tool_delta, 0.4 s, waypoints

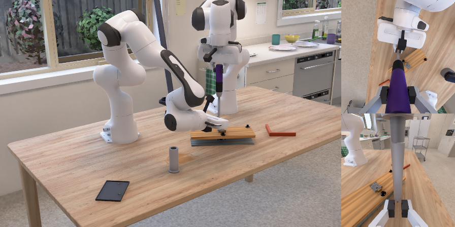R 193 590 1689, 74 19 64, 66 0 -75, 10. L 199 370 1695, 0 100 -1, -79 0 61, 30. Camera 768, -1 31 95, 100 2 0

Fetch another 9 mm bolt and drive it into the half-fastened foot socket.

R494501487 L500500499500500500470
